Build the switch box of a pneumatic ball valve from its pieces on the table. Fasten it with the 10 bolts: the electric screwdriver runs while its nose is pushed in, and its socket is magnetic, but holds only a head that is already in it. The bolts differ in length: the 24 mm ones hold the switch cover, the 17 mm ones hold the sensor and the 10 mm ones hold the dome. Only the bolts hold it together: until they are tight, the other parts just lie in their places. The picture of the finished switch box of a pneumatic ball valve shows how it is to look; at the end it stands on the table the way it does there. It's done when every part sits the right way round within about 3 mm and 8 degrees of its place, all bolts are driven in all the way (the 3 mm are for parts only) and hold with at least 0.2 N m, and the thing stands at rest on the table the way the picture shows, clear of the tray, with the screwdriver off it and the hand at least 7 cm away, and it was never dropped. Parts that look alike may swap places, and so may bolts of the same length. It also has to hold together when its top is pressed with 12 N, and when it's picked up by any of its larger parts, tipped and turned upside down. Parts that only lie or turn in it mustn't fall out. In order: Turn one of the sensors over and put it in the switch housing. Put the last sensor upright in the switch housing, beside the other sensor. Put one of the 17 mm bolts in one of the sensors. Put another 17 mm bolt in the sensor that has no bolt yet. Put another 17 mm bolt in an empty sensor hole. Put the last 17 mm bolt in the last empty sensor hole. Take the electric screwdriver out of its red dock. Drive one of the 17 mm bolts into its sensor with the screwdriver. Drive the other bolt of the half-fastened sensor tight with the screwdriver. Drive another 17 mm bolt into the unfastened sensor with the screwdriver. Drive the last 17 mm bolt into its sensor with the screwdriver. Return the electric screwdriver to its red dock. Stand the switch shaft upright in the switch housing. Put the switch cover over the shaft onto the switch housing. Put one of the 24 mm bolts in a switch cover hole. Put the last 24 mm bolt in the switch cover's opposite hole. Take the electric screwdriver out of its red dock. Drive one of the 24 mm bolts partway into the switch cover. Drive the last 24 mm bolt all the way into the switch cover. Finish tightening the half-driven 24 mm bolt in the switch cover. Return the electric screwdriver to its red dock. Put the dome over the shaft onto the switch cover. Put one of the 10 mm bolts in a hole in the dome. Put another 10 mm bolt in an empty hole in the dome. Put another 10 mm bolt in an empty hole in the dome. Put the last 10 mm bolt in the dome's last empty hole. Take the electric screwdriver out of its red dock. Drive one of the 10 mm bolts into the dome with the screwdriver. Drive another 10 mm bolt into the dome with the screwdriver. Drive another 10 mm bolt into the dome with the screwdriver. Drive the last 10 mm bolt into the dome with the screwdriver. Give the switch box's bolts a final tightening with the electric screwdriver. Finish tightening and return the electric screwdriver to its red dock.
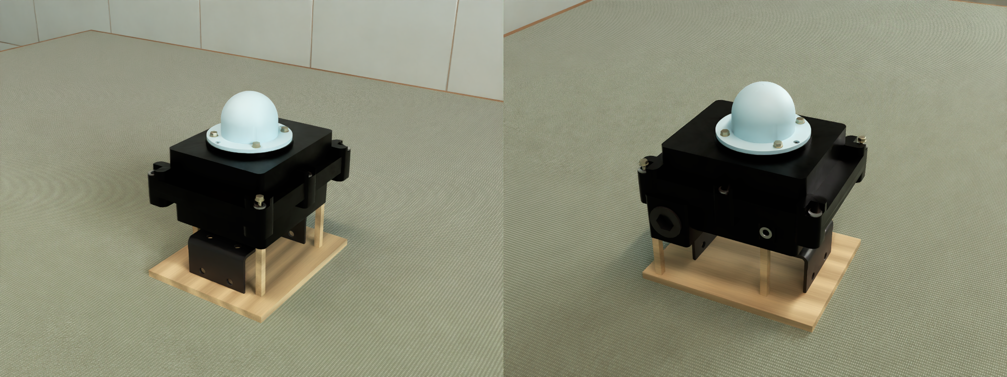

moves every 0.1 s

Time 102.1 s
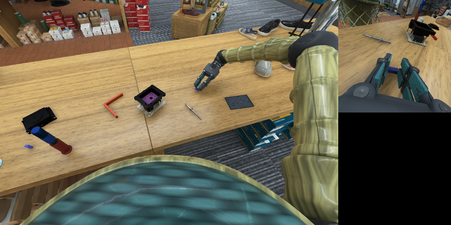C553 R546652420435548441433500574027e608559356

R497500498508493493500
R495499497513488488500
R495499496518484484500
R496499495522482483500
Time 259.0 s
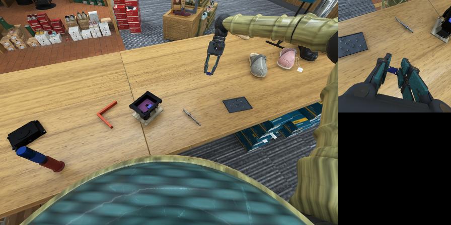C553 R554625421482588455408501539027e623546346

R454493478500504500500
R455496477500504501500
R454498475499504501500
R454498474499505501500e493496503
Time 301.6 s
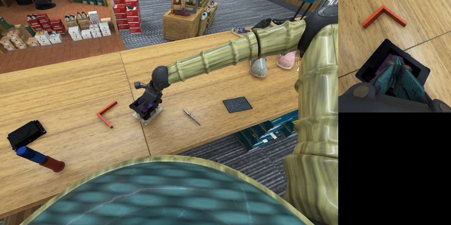C553 R465640374453587516532500595000e602543356

R499485499
R499482500
R499484500
hold
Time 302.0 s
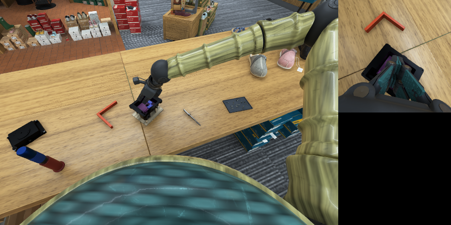C553 R465633374453587516533500595000e603538355

R500498500
hold
hold
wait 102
R504497501500500500514e506502498
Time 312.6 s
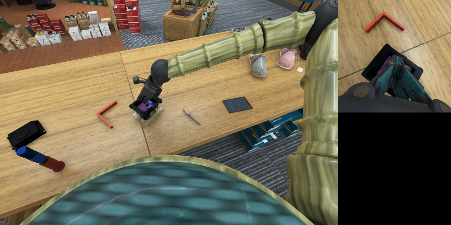C553 R465633374453587516532500595000e603538354

R512491502500500501512
R524485504
R537482506501501502500e541496478
R546483507501501503500
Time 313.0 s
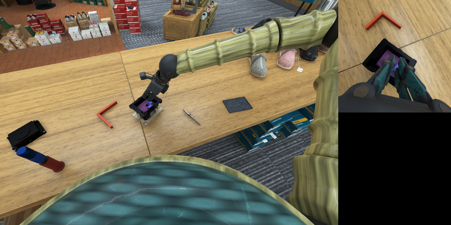C553 R475627375452586517533500594012e615537349

R551488508e552504469
R550494508501500502500
R549501508501501502500e546512468
R549505507500501502500
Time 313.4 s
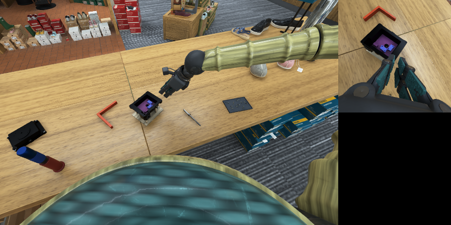C553 R494624379449584519534500594012e636540335

R550507507500501502500e541517466
R550507507501500502500
R550506506501500502500e538518463
R551505507501501502500
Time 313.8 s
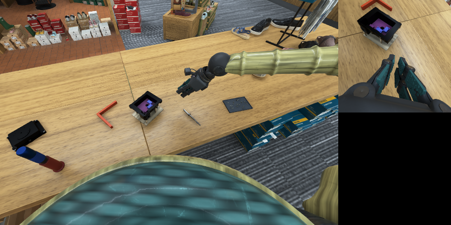C553 R518627382446581520535500594012e653547319

R551506509501501502500e532518461
R551507509501501502500
R551507509
R551507508500501502500e523517464
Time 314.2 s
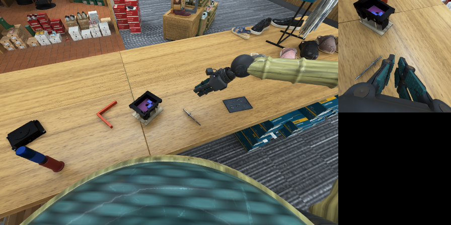C553 R541629386443579522536500593012e666554302

R549507507501500502500
R550507507501501502500
R549507507501501502500e515516468
R548510507501501502500
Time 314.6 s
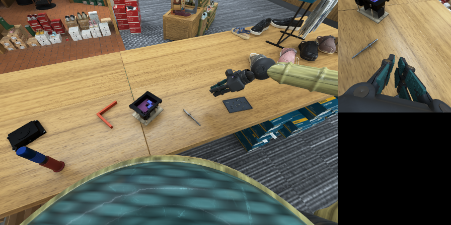C553 R562633389441577523537500593012e674561287

R548517507501501502500
R544523507
R535528506500500501500
R524528504500500501500
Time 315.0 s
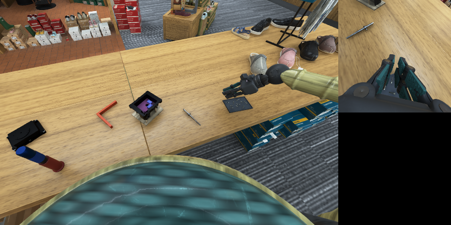C553 R581642392438575524537501593012e677567279

R512523502
R503515501501501500500
R499506501
hold
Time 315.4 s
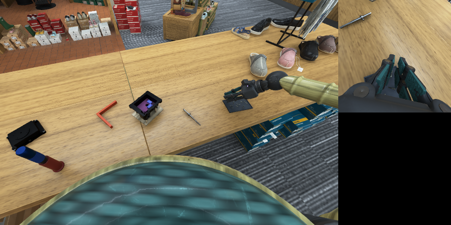C553 R584649392438574525538500593012e678569279

hold
hold
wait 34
R500500500
R501501499502500505500
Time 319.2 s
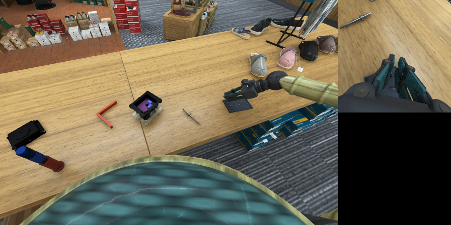C553 R584649392438574525538500593012e678569279

R503503498504500511500
R506505498506500514500
R507506499506500515500
R506507499506500514500
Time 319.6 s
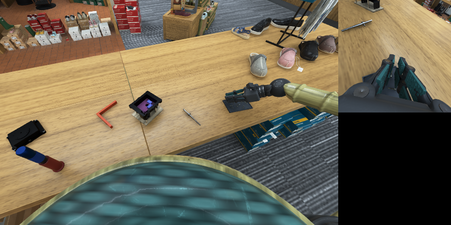C553 R586651392426560530538501593012e679575273

R505507498505500513500
R503507499503500508500
R501507499
R499504500
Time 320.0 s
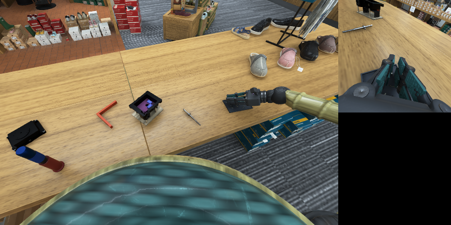C553 R588654391419549532537501593012e679579271

hold
R499500500
hold
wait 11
R499500500501500500495
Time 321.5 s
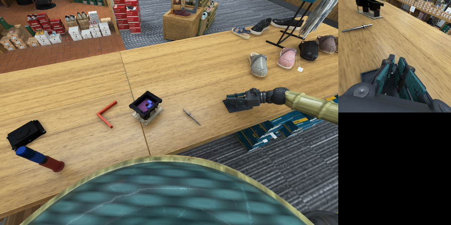C553 R588654391419549532537501593012e680579271

hold
hold
R500499499500500500497
hold
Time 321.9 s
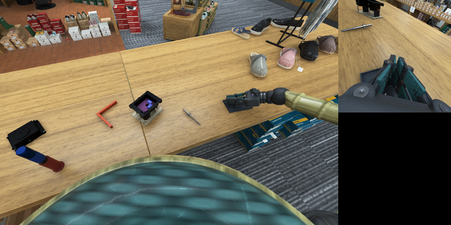C553 R588654391419548533537500593006e680579271

R500495500
R499492500
R499491499
R500492499
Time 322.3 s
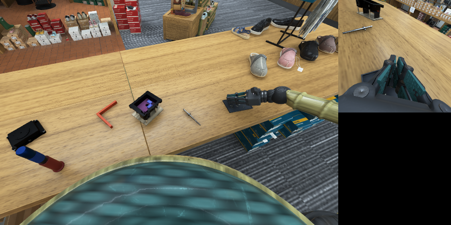C553 R588652391419549533537500593006e680578270

R500494500
hold
hold
hold
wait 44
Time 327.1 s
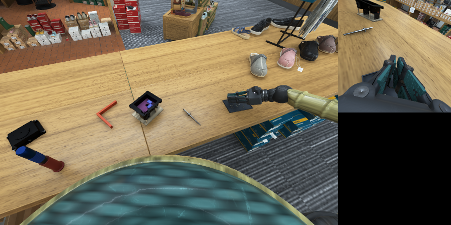C553 R588650391419548533537500593006e680578270

R496499499499500499500
R487496498498500496500
R475492497498500493500e498493509
R463488496496499489500
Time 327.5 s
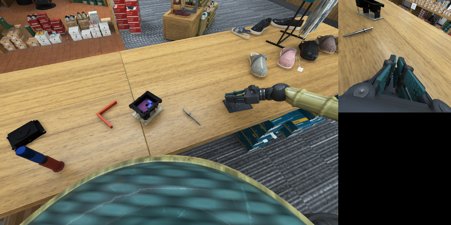C553 R583649390422553532537500593006e679576272

R454485495495499486500
R451484495495499485500e489474534
R450485494495499485500
R449485494495499485500
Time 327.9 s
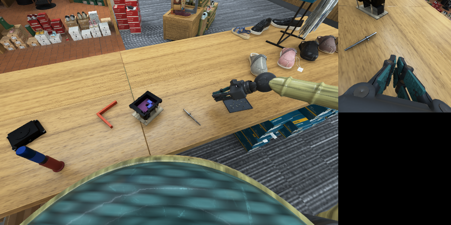C553 R565644388432569527536499593006e675566286

R448484495495499485500e474463550
R448484494496499485500
R450485493496499485500e464462552
R451486494495499485500
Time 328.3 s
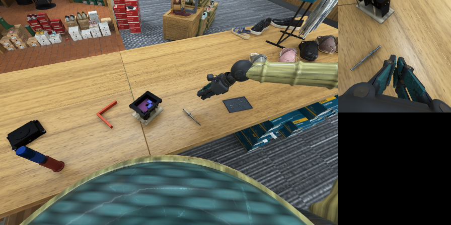C553 R541637386451585520534497594006e662550308

R452488494495499485500
R450488494496499485500e445462550
R449486493496498485500
R449486492496498485500e434465545
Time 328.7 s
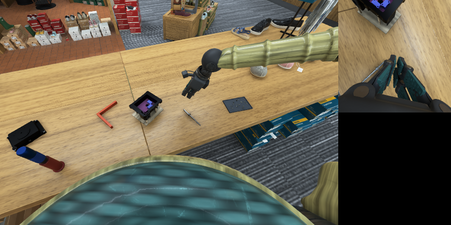C553 R520632383471595514531496595006e639533330

R448486493497499485500e430467541
R450488493497498484500
R451488492496498484500e425474530
R451488493496498485500
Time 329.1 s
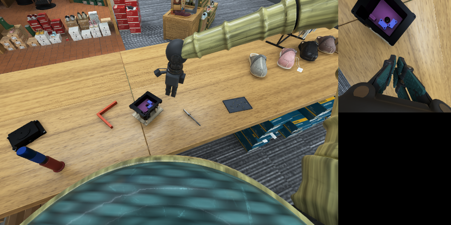C553 R498626380494599509528493596006e607519345

R450491493497498485500e423483522
R449497493497498485500
R451506493497499485500e420496518
R458515495498499487500
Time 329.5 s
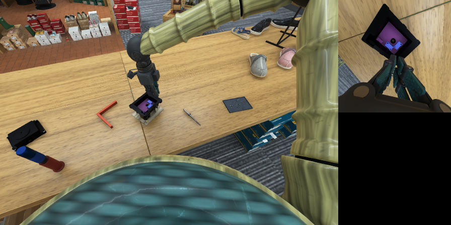C553 R479624377514599504524493597006e573514354

R468521496499498490500e444511511
R482521497
R493516498500500499500
R500507500
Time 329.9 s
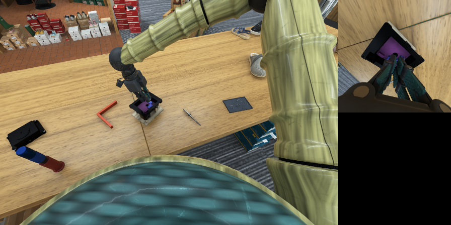C553 R467633375526597503522492597006e556518357

hold
R500500500
hold
hold
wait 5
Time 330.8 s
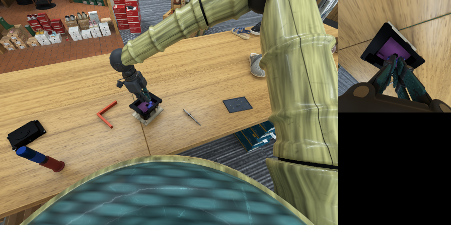C553 R467634375525597503522492597006e556519357

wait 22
R501502499
R504506498
R505510498
R503510499
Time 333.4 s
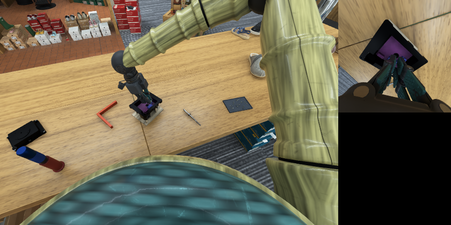C553 R469636375525597503522492597006e557519358

R500508499e499507503
hold
R500501500
R500500500
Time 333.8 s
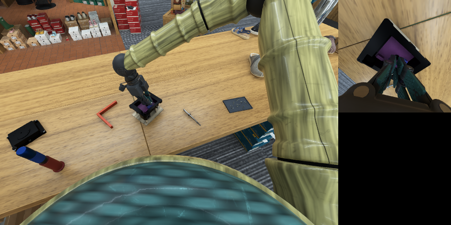C553 R469638375525597503522492597006e557521358

hold
hold
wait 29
R500501499
R500503499
